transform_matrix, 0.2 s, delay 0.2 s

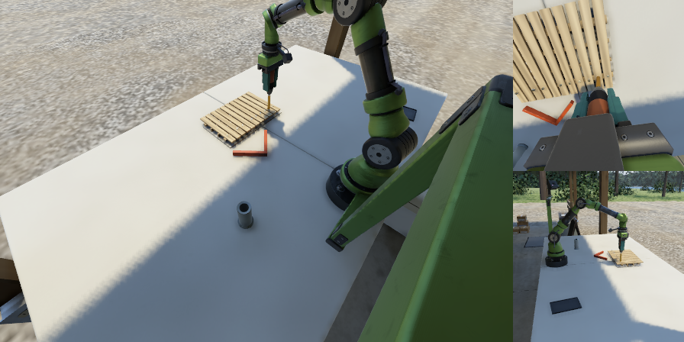R 478 -134 899, -1 -1 -100, -3 -100 1, 33. Camera 29 445 1297, 40 -44 -80, -74 -67 0
matrix: 0.999 -0.031 -0.008 0.478 -0.031 -0.999 -0.011 -0.134 -0.008 0.011 -1.000 0.899; gripper: 0.033

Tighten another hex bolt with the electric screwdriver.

matrix: 0.999 -0.031 -0.009 0.478 -0.032 -0.982 -0.184 -0.114 -0.003 0.184 -0.983 0.899; gripper: 0.023
